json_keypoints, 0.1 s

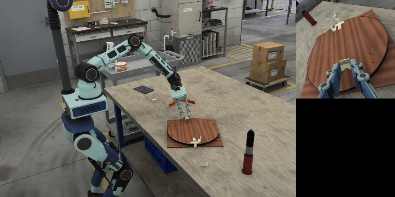R 526 -296 817, -19 -81 -55, -88 39 -27, 23. Base. Camera -311 -1592 1635, 38 83 -41, 90 -44 -6
{"arm": {"points": [549.3, -199.2, 883.5, 545.2, -304.9, 822.9, 507.2, -288.1, 811.4]}, "base": [0.0, 0.0, 0.000]}

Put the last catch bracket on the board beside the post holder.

{"arm": {"points": [535.3, -220.3, 894.8, 525.3, -317.8, 824.8, 509.0, -308.8, 817.5]}}
